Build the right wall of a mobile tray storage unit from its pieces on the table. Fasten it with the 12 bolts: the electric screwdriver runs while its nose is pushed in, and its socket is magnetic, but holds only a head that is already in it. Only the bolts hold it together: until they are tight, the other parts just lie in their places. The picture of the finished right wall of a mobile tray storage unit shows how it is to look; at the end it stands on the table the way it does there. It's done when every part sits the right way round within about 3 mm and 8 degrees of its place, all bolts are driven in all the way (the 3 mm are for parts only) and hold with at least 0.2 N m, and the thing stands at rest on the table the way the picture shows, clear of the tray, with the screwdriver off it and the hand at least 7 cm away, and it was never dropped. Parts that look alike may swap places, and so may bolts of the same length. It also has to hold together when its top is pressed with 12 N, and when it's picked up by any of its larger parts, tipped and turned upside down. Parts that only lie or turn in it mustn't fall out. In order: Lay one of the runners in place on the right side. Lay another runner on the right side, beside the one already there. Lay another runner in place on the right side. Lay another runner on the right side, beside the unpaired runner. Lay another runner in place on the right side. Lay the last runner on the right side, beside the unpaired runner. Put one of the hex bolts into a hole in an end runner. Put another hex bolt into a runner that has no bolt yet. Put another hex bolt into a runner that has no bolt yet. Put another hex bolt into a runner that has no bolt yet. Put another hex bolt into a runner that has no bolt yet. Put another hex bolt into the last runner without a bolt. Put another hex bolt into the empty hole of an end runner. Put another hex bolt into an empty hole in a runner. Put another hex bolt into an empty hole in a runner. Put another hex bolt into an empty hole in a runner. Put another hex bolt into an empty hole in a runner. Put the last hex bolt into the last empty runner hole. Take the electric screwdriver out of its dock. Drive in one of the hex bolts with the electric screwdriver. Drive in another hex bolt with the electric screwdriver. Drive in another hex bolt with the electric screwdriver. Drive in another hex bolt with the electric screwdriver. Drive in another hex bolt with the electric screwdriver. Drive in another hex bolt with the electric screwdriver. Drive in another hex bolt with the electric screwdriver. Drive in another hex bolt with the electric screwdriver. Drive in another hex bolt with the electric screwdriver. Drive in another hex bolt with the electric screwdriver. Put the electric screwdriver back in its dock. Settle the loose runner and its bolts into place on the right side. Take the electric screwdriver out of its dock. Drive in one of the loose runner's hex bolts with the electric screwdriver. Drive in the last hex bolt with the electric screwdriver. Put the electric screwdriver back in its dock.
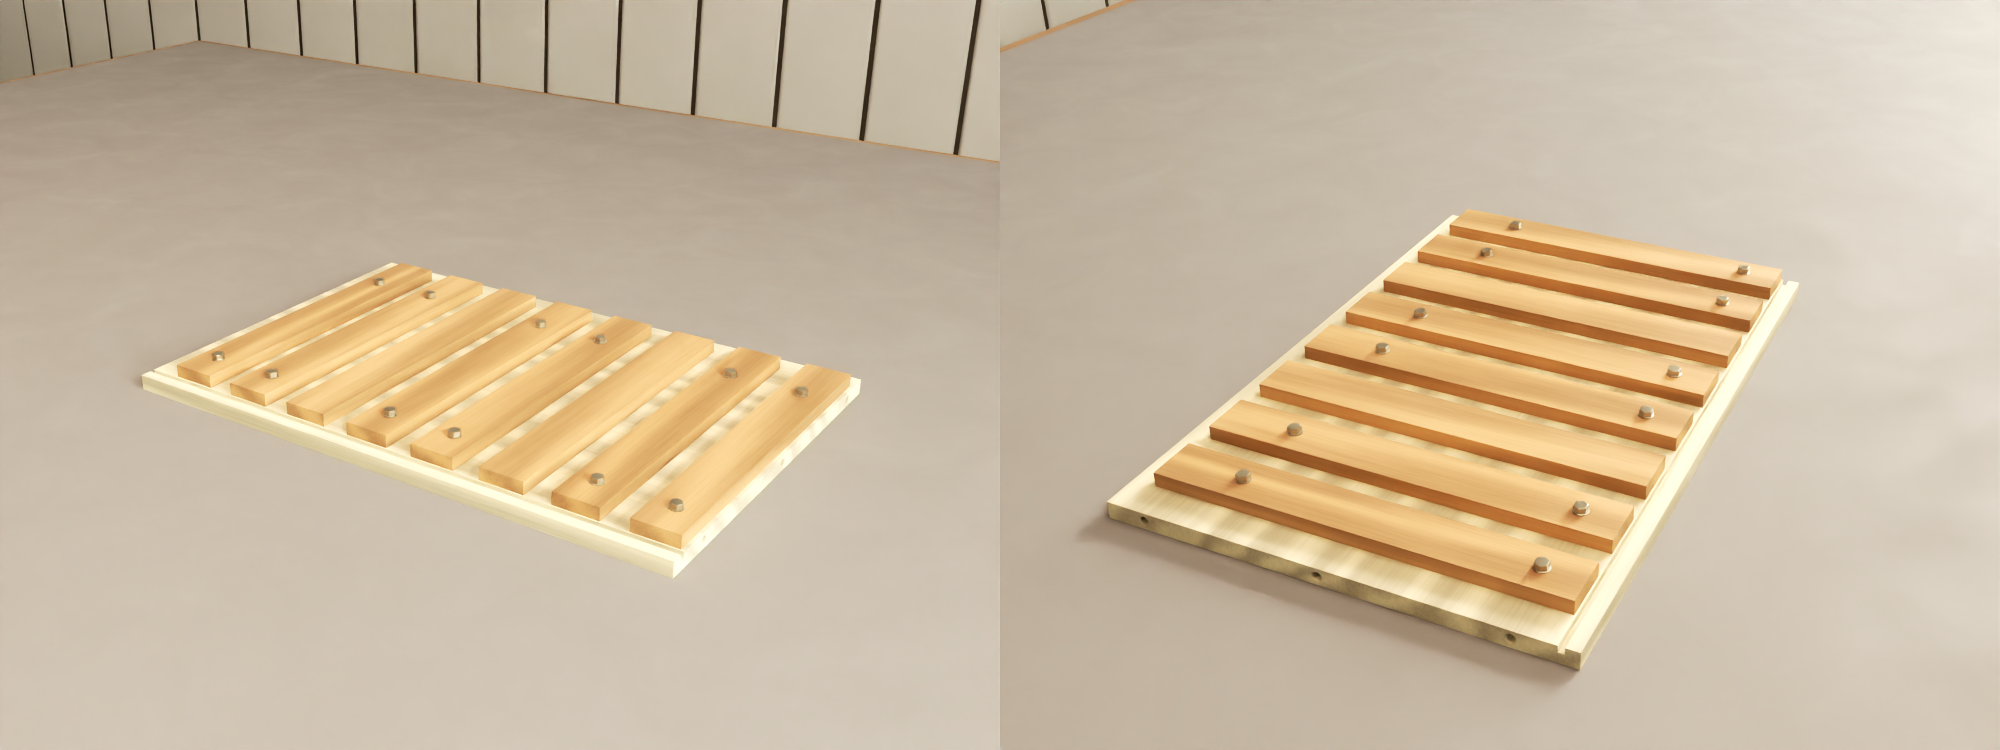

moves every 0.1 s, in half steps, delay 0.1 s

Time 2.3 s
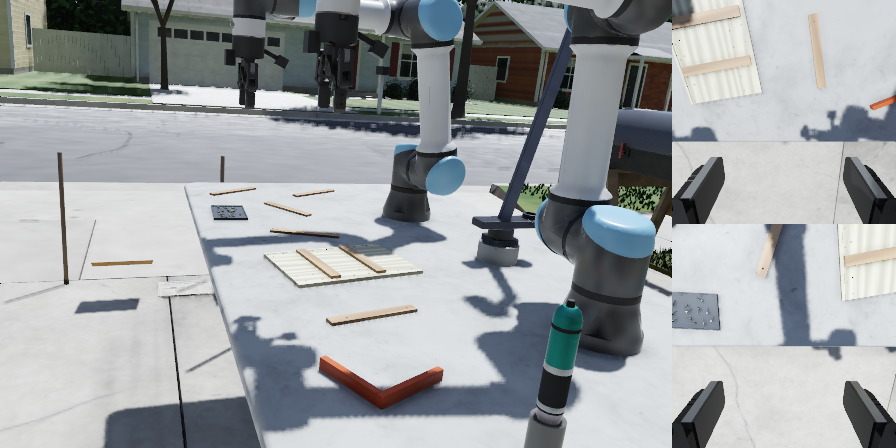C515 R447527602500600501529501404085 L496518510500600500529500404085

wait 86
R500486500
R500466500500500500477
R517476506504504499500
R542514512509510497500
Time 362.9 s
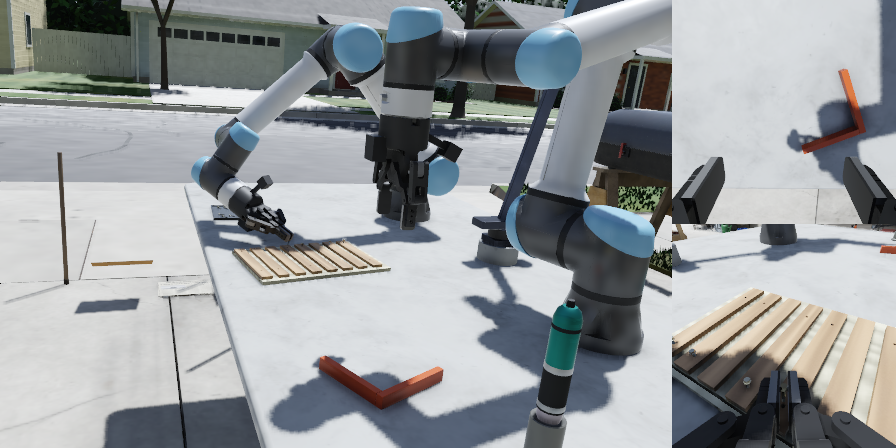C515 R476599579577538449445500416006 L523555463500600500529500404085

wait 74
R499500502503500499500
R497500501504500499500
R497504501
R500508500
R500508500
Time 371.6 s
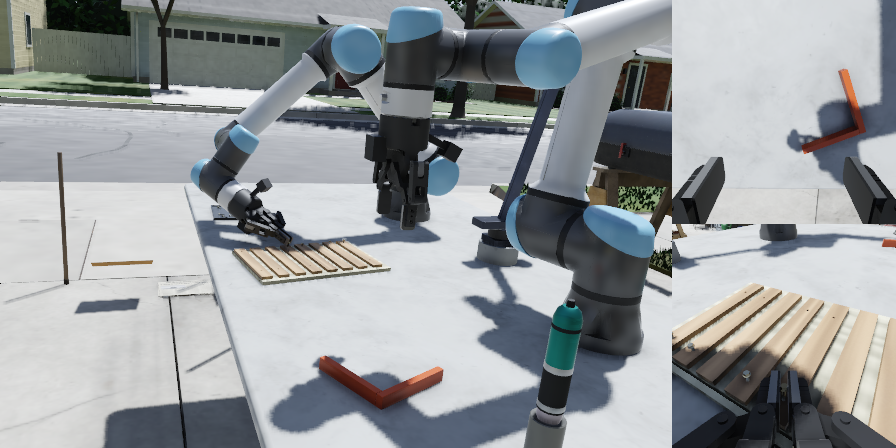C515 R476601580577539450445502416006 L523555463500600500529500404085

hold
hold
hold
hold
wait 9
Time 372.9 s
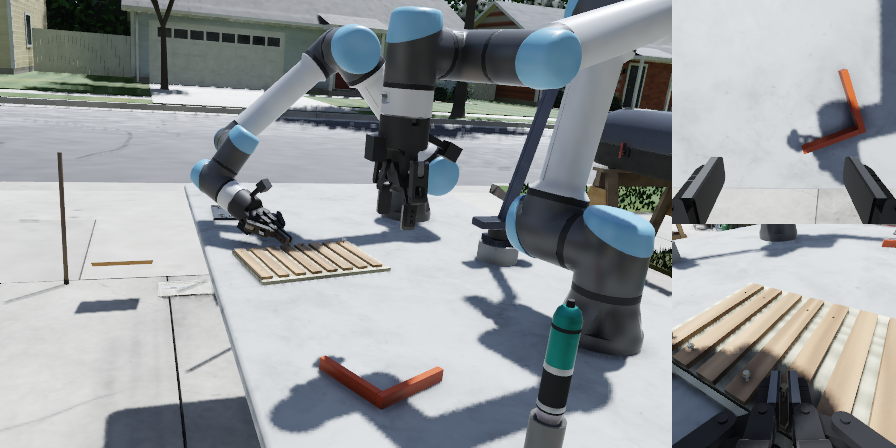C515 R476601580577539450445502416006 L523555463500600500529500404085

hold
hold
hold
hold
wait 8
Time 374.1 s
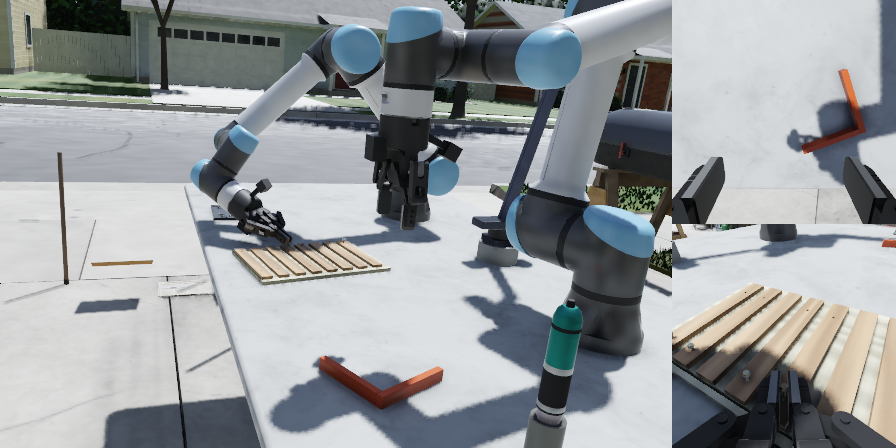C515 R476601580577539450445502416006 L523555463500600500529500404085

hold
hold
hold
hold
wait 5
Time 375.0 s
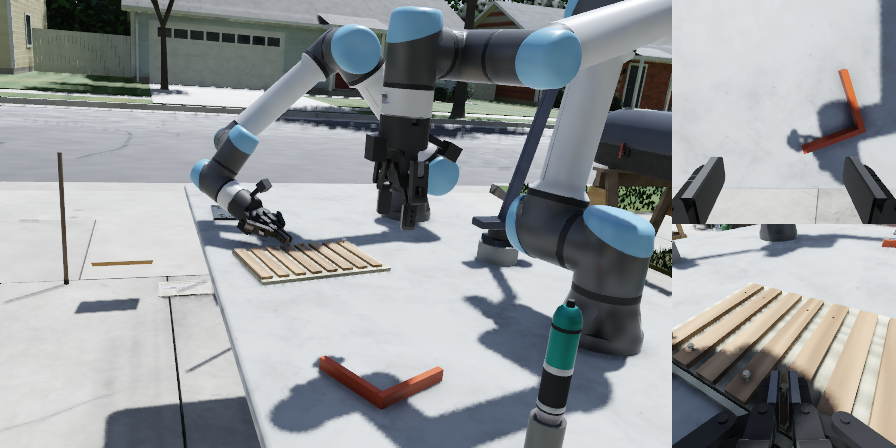C515 R476601580577539450445502416006 L523555463500600500529500404085

hold
hold
hold
hold
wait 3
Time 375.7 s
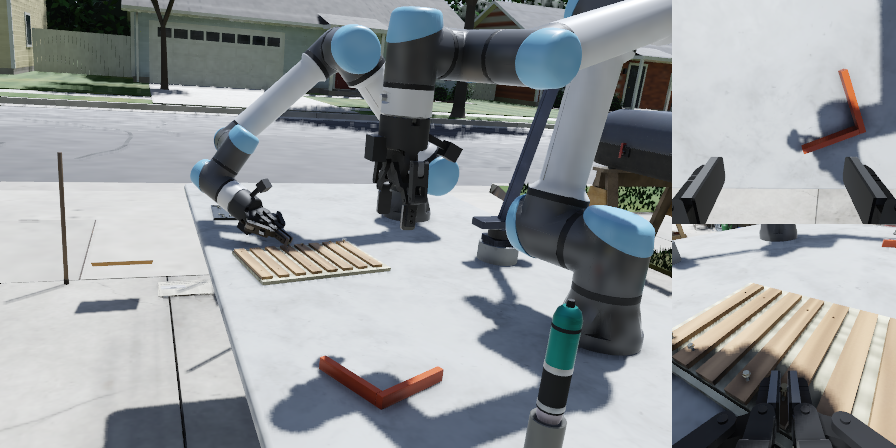C515 R476601580577539450445502416006 L523555463500600500529500404085

hold
hold
R500502500500500500514
R500502500500500500513
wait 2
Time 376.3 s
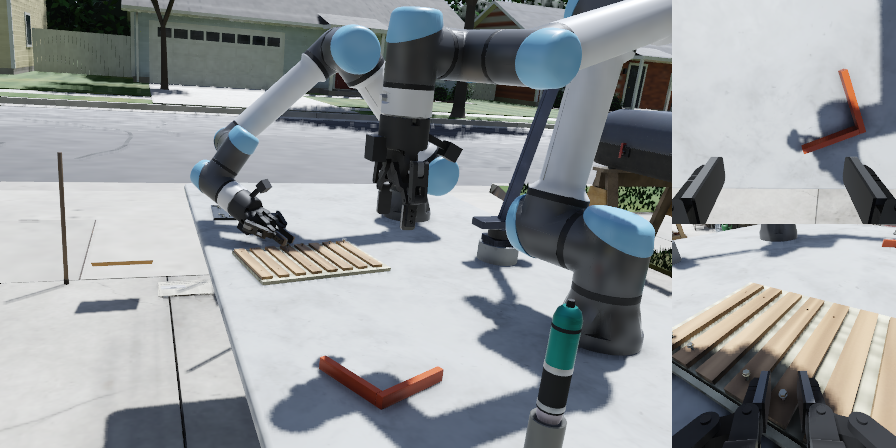C515 R476601580578539450445502416020 L523555463500600500529500404085

hold
hold
hold
hold
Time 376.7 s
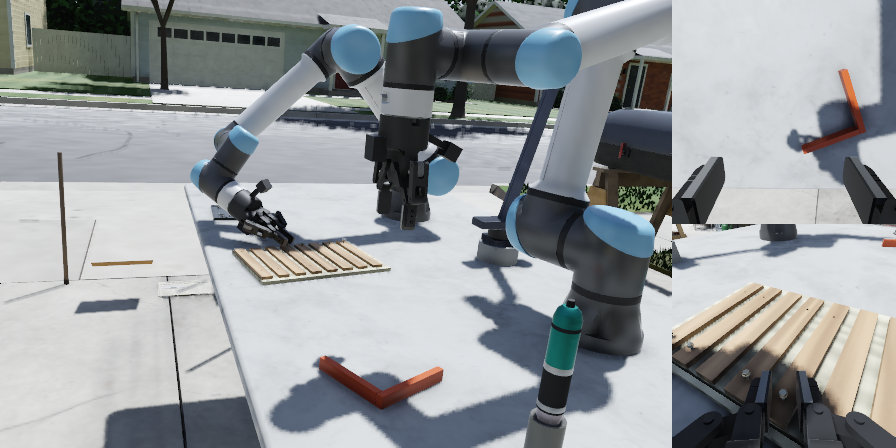C515 R476601580578539450445502416019 L523555463500600500529500404085

hold
hold
hold
hold
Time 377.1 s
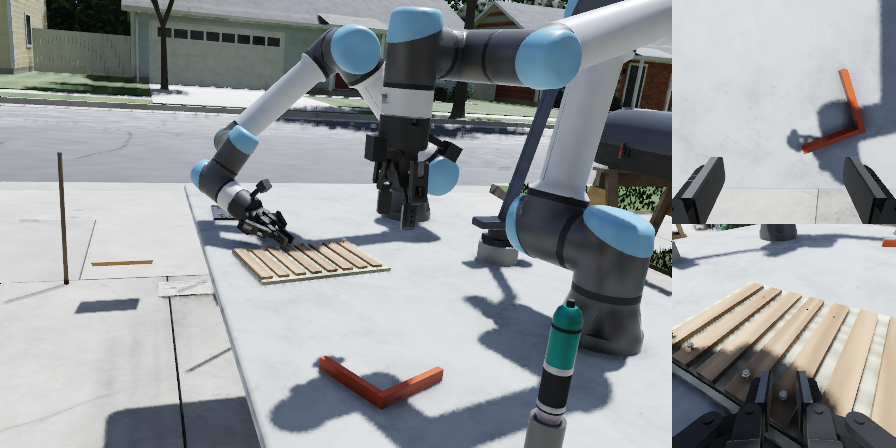C515 R476601580577539450445502416019 L523555463500600500529500404085

hold
hold
hold
hold
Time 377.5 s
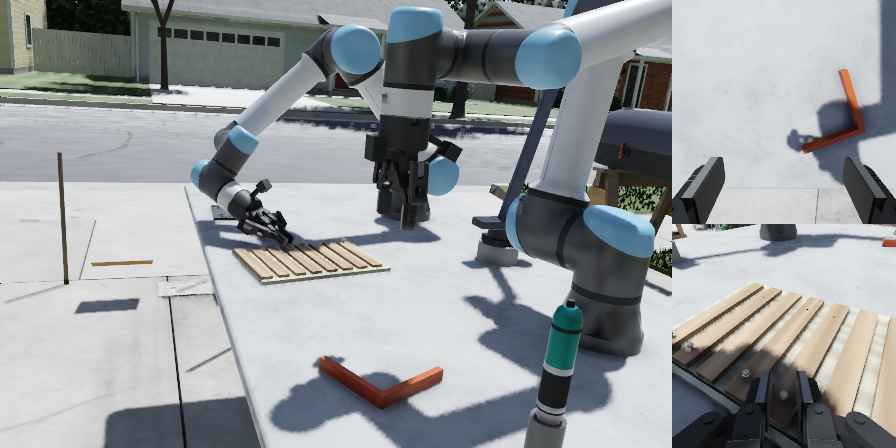C515 R476601580577539450445502416019 L523555463500600500529500404085

hold
hold
hold
hold
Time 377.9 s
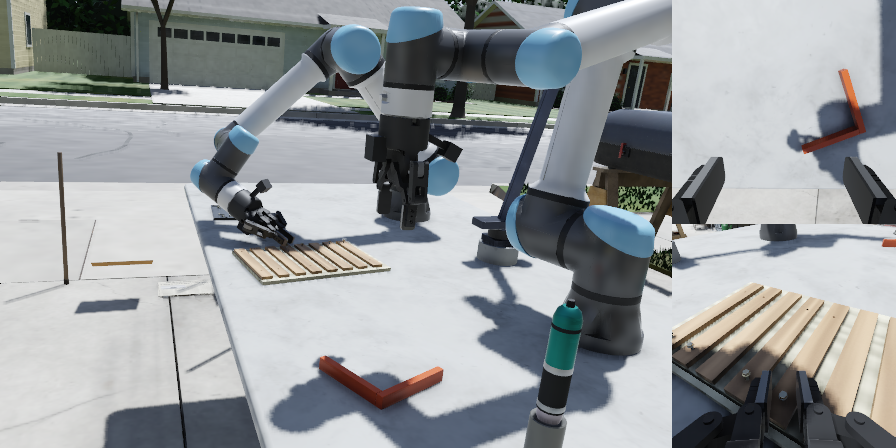C515 R476601580577539450445502416019 L523555463500600500529500404085

hold
hold
hold
hold
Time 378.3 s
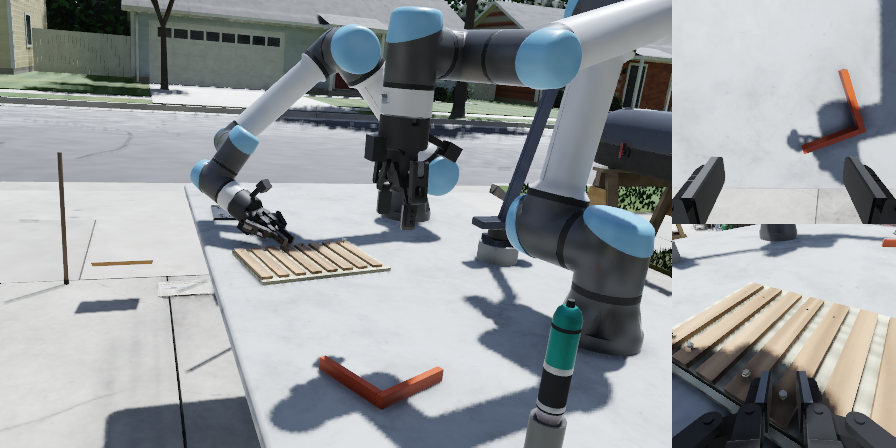C515 R476601580577539450445502416019 L523555463500600500529500404085

hold
hold
hold
hold
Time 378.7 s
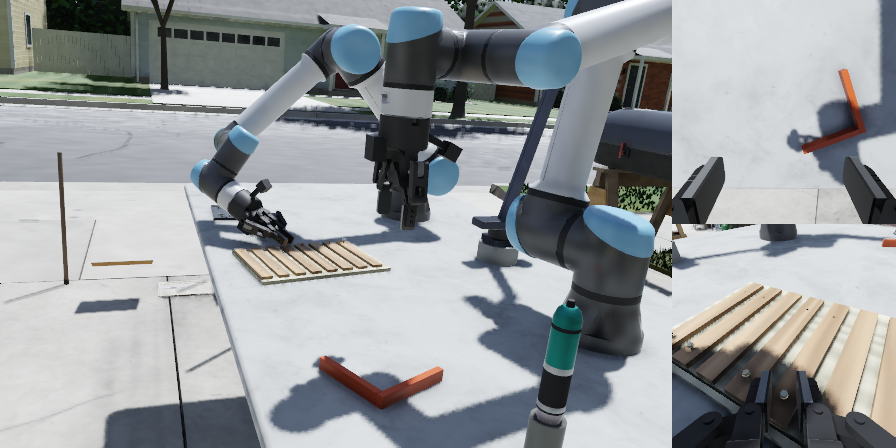C515 R476601580577539450445502416019 L523555463500600500529500404085

hold
hold
hold
hold
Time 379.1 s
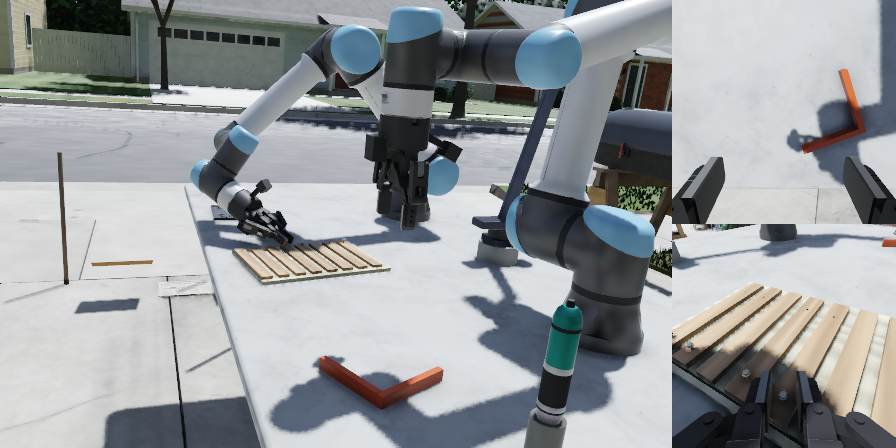C515 R476601580577539450445502416019 L523555463500600500529500404085

hold
hold
R500496500
R500480500
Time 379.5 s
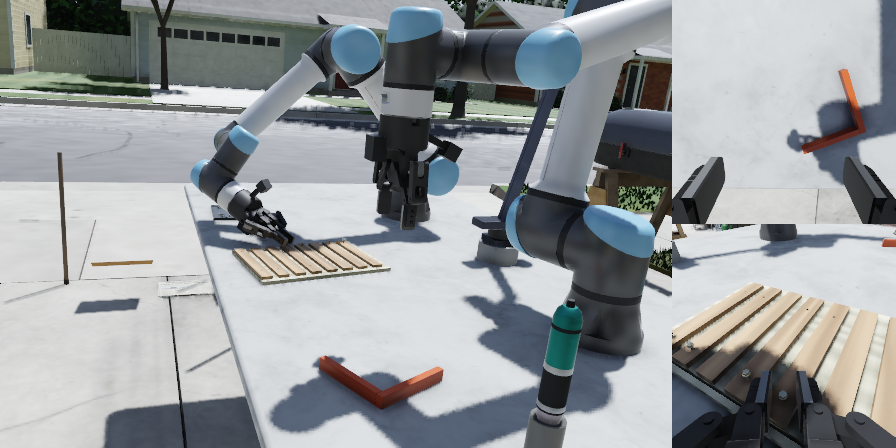C515 R476601580577539450445502416019 L523555463500600500529500404085

R499462504497498503500
R486458523485488520500
R473464544471480537513
R465474558462474547500
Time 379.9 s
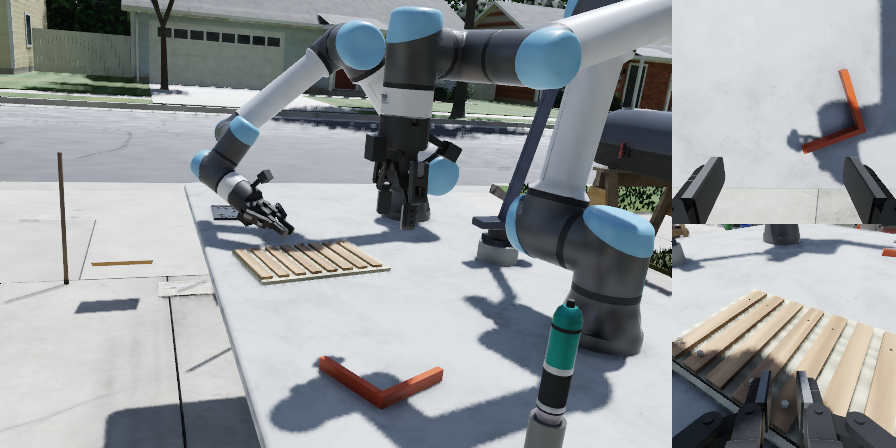C515 R475595582577541451448494415019 L523555463500600500529500404085

R463484562461470550500
R463488562463468551500
R463488562464464553500
R463488564468462553500
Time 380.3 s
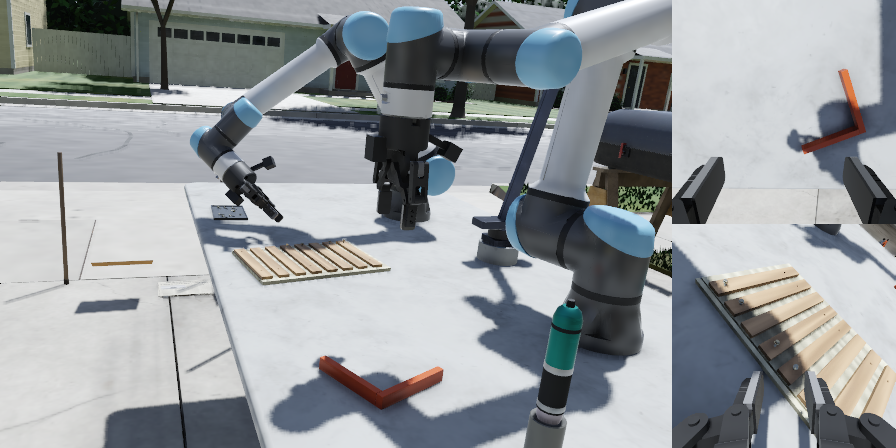C515 R467590595569554452477454414032 L523555463500600500529500404085

R462490566470462553500
R462492566471460552500
R460494565473458552500
R458496566476456553500
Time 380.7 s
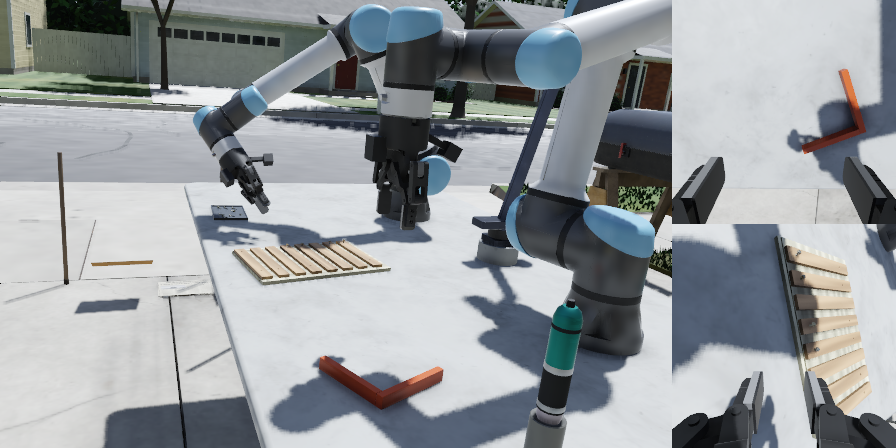C515 R459588609559568456522434428032 L523555463500600500529500404085

R458498566481454553500
R458500566483452551500
R460502567486450550500
R456502570488448551500
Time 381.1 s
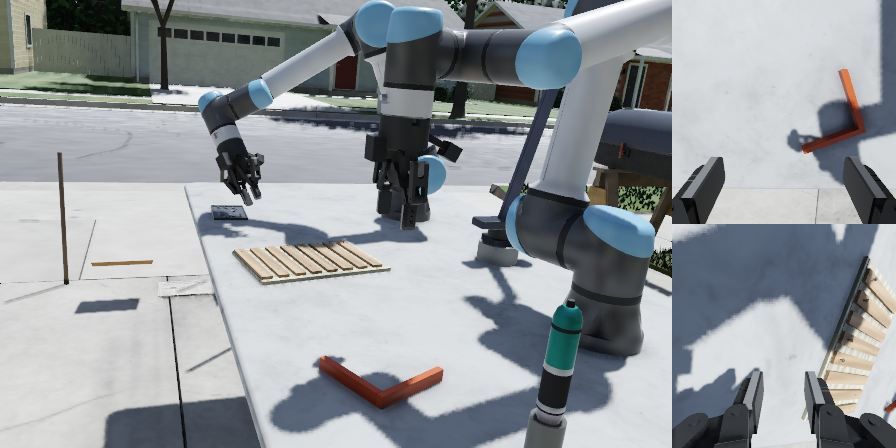C515 R449588623544581461567441455032 L523555463500600500529500404085

R456506570492446550500
R456508572497444549500
R458510571499444548500
R456510572504444547500
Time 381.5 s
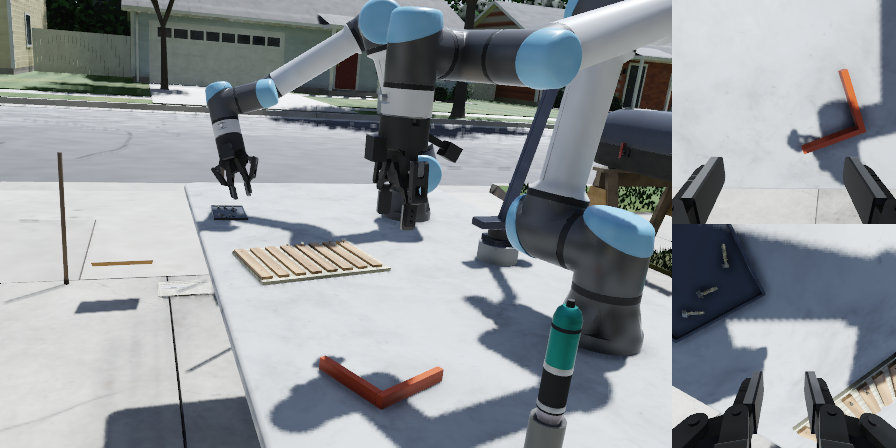C515 R440588639527591468595469493032 L523555463500600500529500404085

R456512572507442544500
R455516574512442542500
R453518573514442540500
R456520570518444535500
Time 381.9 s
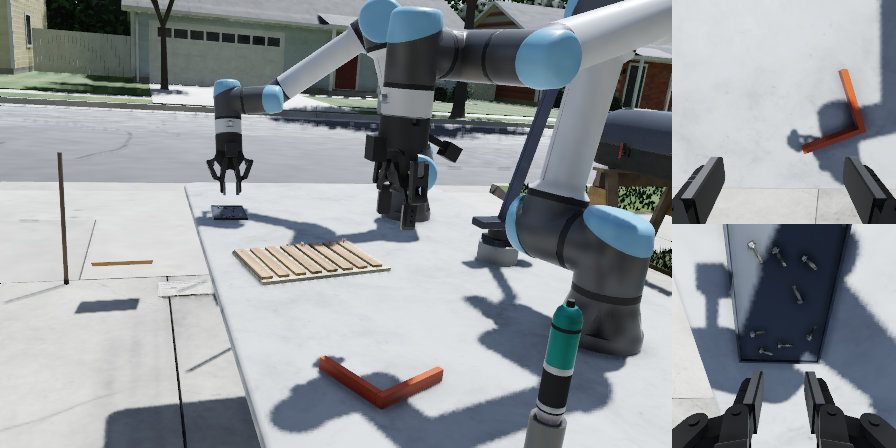C515 R430591655507598479594500535032 L523555463500600500529500404085

R458522564521448532500
R466524554519458527500
R474526542517468520500
R486530525511482512500
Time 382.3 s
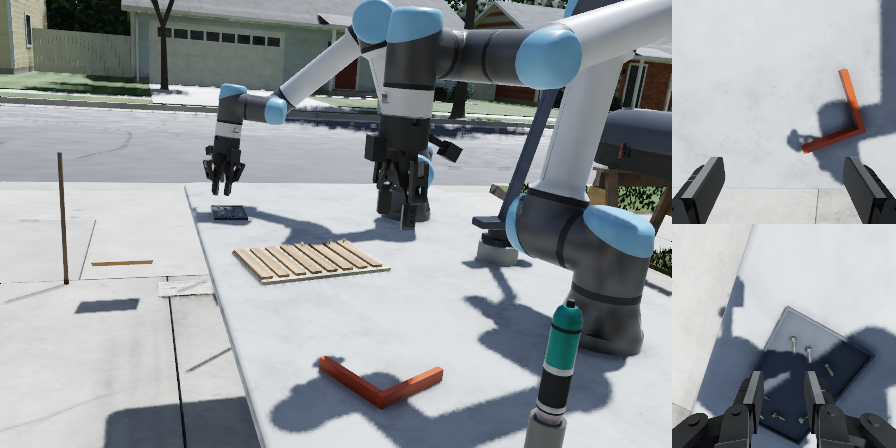C515 R422595669491599491572513568032 L523555463500600500529500404085

R494532506
R498524499
R501514498500500500500
R500506500
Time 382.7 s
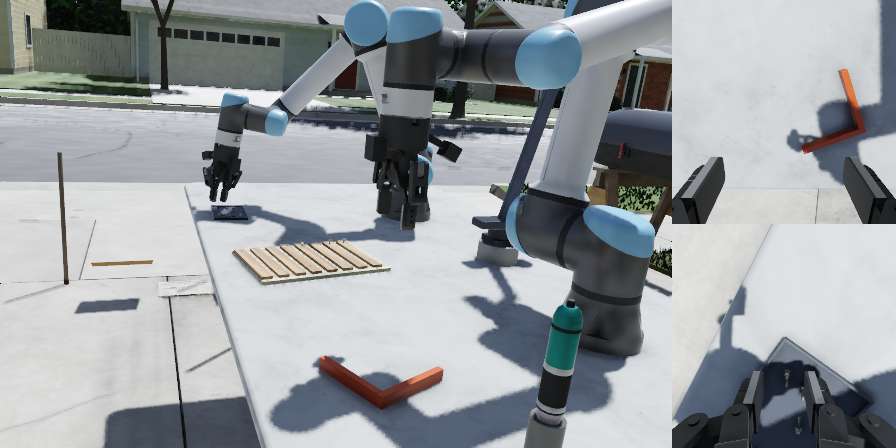C515 R420601672486599495565513575032 L523555463500600500529500404085

hold
R500500500
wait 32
R500500500500500500479
R499500502500504500500
